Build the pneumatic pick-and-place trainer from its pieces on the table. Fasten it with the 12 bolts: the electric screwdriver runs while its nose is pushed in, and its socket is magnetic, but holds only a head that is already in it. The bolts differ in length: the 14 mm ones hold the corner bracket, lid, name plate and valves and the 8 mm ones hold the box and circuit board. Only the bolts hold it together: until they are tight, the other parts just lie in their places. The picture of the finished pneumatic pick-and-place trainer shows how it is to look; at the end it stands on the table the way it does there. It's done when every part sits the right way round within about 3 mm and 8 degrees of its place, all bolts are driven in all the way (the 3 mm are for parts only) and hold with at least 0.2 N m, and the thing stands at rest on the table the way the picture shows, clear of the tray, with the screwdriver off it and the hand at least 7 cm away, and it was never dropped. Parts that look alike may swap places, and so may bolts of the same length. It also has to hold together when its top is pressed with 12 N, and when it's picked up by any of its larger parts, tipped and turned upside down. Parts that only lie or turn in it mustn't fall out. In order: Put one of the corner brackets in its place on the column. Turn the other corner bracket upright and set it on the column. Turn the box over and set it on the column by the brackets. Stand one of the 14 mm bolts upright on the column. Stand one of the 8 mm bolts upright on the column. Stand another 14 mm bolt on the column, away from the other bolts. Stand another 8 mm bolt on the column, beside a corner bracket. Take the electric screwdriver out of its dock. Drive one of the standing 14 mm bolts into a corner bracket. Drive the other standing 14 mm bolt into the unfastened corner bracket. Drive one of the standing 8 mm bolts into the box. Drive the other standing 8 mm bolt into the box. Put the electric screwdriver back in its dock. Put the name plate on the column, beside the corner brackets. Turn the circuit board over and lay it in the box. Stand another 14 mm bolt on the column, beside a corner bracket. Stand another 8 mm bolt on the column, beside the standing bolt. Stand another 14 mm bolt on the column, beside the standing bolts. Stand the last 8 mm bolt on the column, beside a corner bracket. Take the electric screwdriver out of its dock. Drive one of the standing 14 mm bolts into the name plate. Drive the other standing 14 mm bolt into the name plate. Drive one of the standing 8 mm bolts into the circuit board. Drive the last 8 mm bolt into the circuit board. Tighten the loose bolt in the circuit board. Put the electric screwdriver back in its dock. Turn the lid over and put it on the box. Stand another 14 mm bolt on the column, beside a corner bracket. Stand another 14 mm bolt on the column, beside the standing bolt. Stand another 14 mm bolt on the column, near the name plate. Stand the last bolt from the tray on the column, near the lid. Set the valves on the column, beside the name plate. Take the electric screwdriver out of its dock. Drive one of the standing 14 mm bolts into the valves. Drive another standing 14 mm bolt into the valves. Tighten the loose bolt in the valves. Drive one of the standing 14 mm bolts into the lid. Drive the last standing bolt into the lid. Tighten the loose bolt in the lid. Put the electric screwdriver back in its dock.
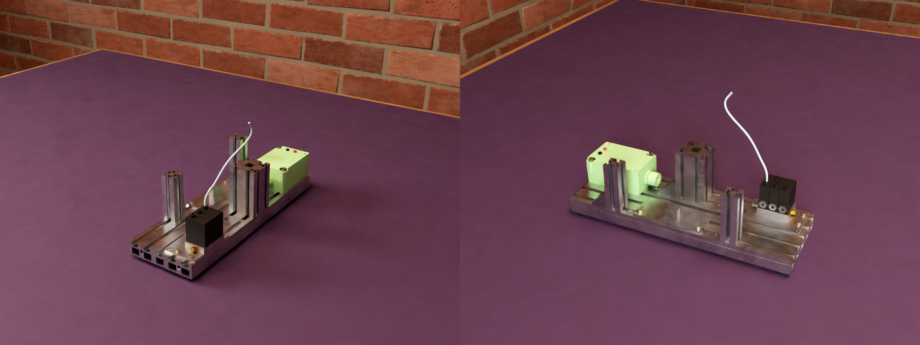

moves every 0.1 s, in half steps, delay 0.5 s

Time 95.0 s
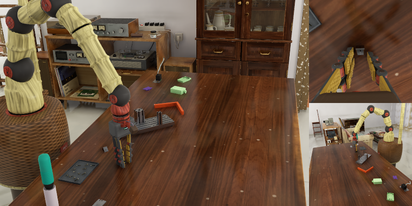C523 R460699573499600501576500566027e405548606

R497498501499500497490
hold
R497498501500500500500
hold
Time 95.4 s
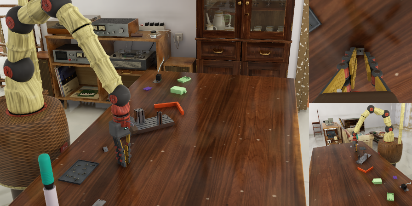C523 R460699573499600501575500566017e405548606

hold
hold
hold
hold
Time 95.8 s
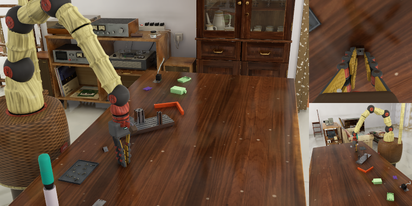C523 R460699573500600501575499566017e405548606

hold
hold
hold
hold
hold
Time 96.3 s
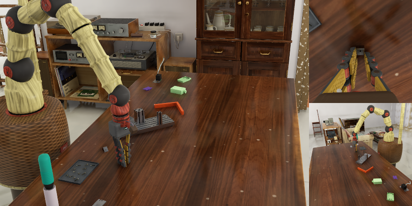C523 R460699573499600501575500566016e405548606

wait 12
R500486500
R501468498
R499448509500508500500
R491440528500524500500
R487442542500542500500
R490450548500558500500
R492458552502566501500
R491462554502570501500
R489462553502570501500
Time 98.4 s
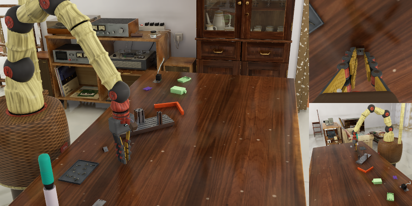C523 R460691575500600501580500560016e401542609

R487460552502570501500
R487460552502568501500
R488462554501568498500
R487466559503570499500
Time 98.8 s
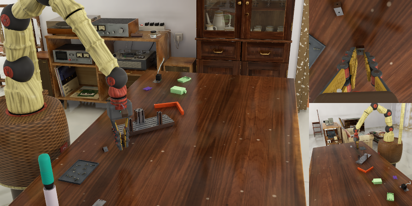C523 R458682586500600501598500519016e395536617

R486470561502570501500
R486474561502570501500
R486480561502570501500
R486482561503568499500
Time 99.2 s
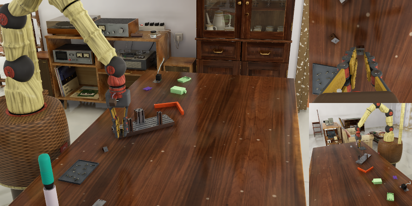C523 R456675598501600501596500471016e389530624

R485484562503564499500
R486490565502548501500
R485500569502524501500
R489518557
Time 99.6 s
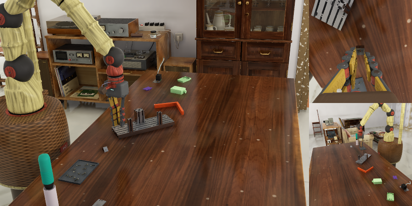C523 R454670611501600501570500428016e383527630

R492536531
R496548507
R497552498
R496546499
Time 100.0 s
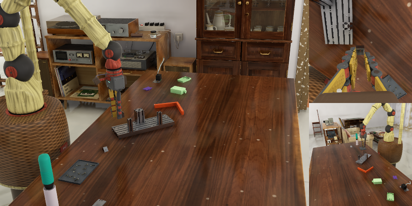C523 R452668622501600500543500410016e380525635

R494534501
R497518501
R497506498
hold
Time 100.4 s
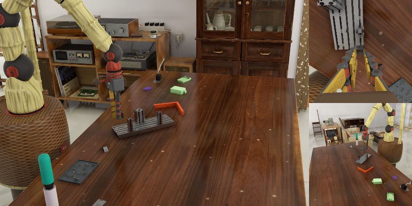C523 R451678628500600501542501409016e385528636

R498498499
hold
hold
hold
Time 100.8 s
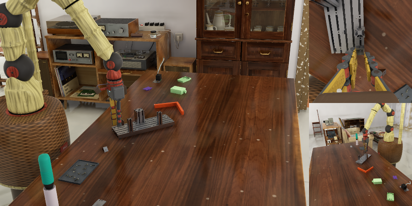C523 R451683629501600501542501409016e389530635

hold
hold
hold
hold
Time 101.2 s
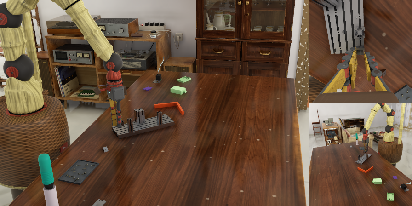C523 R451683629501600501542501409016e389531635

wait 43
R503502502
R511510505
R516522508
R519530508
R513530506499500497500
R503522502
R494512501
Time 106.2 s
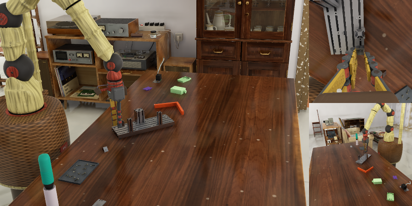C523 R453685629501600501542501409016e390531635

hold
hold
hold
hold
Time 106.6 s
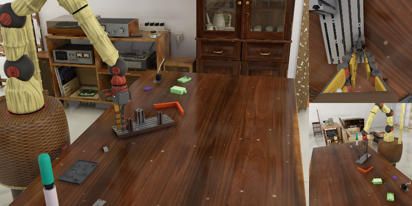C523 R455691631501600501542500409016e396535636

hold
hold
hold
hold
hold
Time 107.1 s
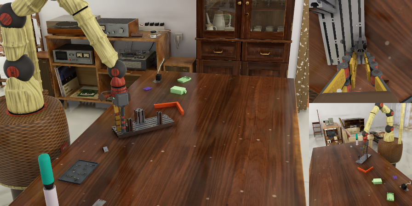C523 R455691631502600501542500409016e396536636

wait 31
R498498499
R501500498
R501502498
hold
R499500497
R499500497
R498502499
hold
R498500499
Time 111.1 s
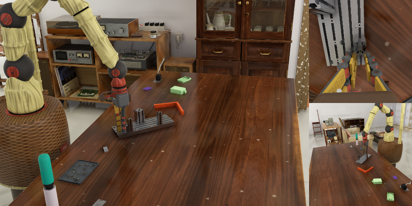C523 R455692631501600501542500409016e397536635

R498496499
hold
hold
hold
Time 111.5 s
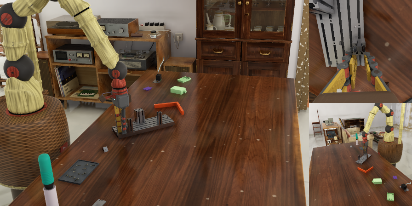C523 R456693630502600501542500409016e398536635

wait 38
R500498500
R502498501
hold
R500496500
hold
hold
hold
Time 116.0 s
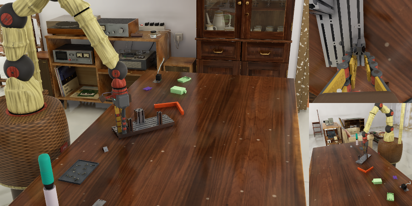C523 R456693631501600501542500409016e398537635

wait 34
R500498500501502498515
R500498500500502500509
R500496500500500500500
hold
hold
hold
hold
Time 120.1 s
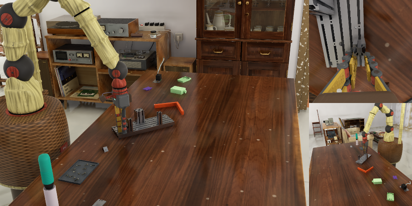C523 R456693631501600501542500409016e398537635

hold
R498498499
hold
hold
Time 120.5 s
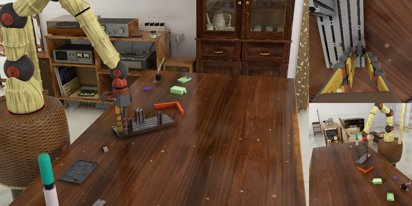C523 R456693631501600501542500409026e398537635

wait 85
R494480498
R489454495500500500504
R490430493
R491422496
R500420500
R502422501
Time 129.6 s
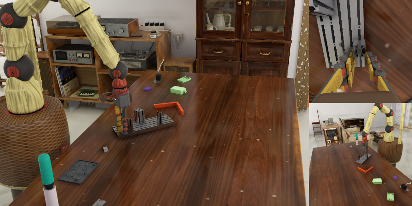C523 R456691631501600501542500409026e397536636

R502432501
R499448497
R499468497
R499484497
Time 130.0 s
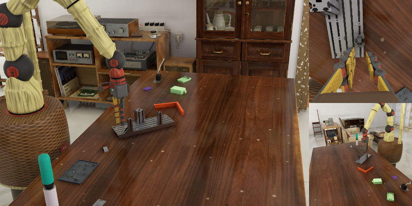C523 R455675630502600501542500409030e387529636

hold
hold
hold
hold
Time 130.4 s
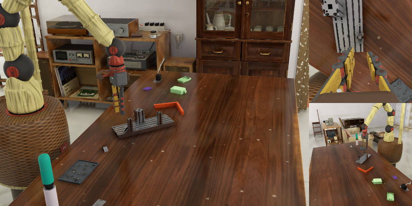C523 R455666630502600501542500409030e380524637

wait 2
B500494500
B500483500
B500470501
B500459501
B500449501
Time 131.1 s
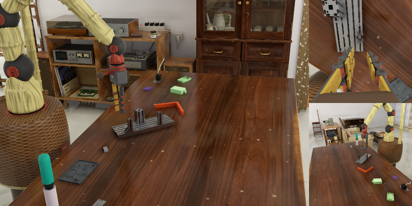C523 R456666630501600501542500409030e380524637

B500441501
B500435501
B499431501
B499431501
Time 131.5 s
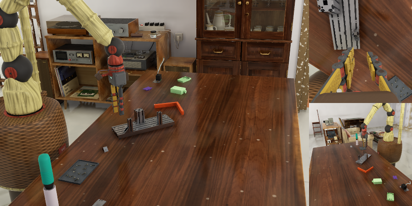C523 R453666623501600500542500409030e377524627

B500433501
B500437501
B500444501
B500453500
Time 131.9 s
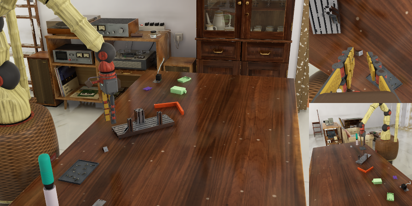C523 R445666596501600501542500409030e369524602

B500464500
B499476500
B499489500
hold
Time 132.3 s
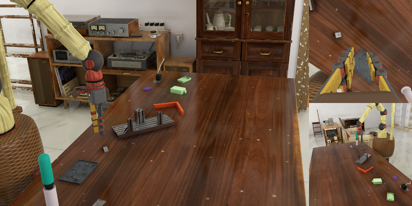C523 R437666571501600501543500410030e362524578

hold
hold
hold
hold
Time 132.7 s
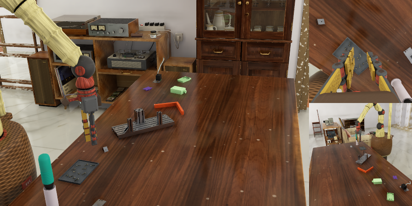C523 R434666560501600501543500410030e359524567

hold
hold
hold
hold
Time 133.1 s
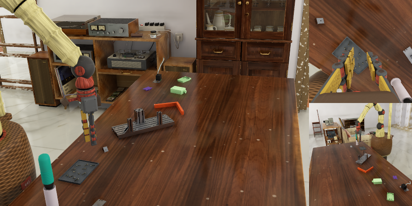C523 R434666561501600501543500410030e359524567

hold
hold
hold
hold
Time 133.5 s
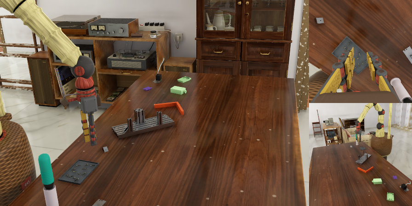C523 R434666561501600501543500410030e359524568

R498498503501504498500
R497506522499522494500
R497512544497542491500
R496518564496558485500
R496518572495568482500
R496516572495570482500
R498512568497568483500
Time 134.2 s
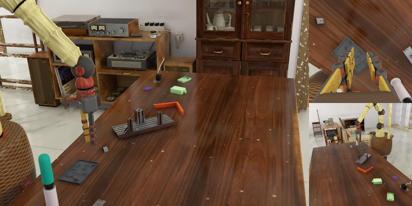C523 R434667562502600501540500408030e358524568

R497512565497566483500e493522532
R495514566497566483500
R494514568497568483500
R500512569496570481500
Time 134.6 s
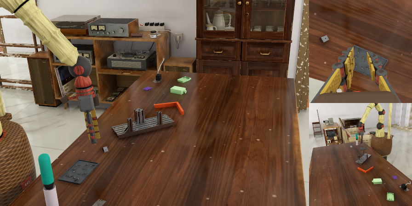C523 R434671577512599492493493401030e356525574

R498524568496572481500
R497532570498572482500
R499540564499554487500
R501550553500528493500
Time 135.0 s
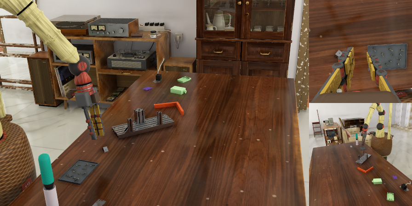C523 R434674588517597483453493412030e355530581

R502546533
R501534510
R501514496
R499504494
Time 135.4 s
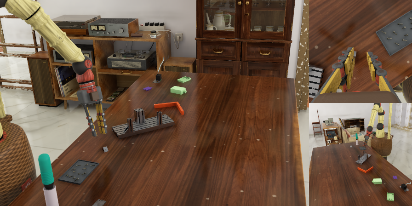C523 R435681604517594469414499448030e361537592

hold
hold
hold
hold
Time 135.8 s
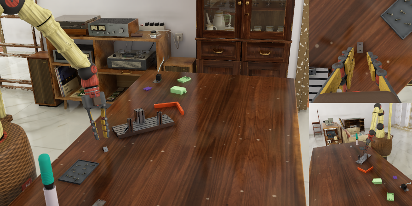C523 R436689608517594469412499452030e366542596

hold
hold
hold
hold
hold
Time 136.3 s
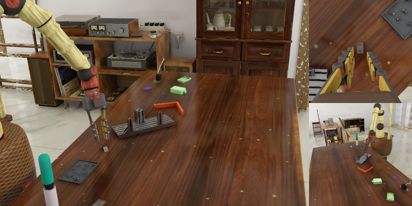C523 R436689608517594469413500452030e366542596

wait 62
R499502497
R504516493500502500500
R507528490
R508532488
R504526491
hold
R497500498
R497496498
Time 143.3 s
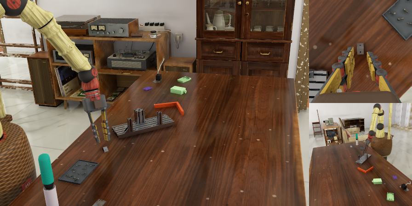C523 R437692607516594469412499452030e369544597

hold
hold
hold
hold
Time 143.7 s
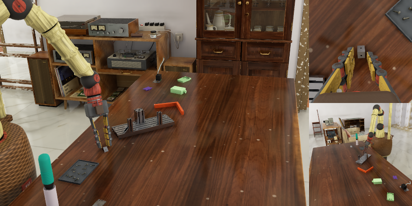C523 R438696606516594469412500452030e371547597

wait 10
R498498496
R499500494
R497502493
R495502497
R494502498
hold
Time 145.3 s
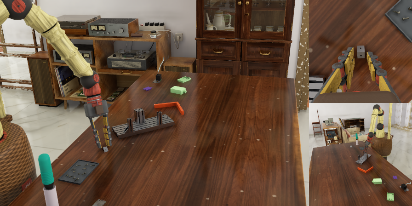C523 R438696605516594469412500452030e371547597

R498500499
R500500500
R498502499
R498496499
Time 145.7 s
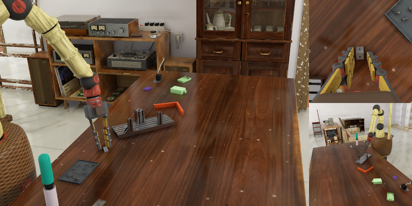C523 R437697605516594469412500452030e371547597

hold
hold
hold
hold
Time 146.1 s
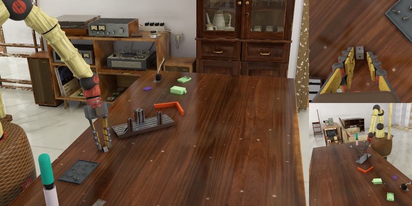C523 R437698605517594469412500452029e371547597

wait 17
R500496500
hold
hold
hold
hold
hold
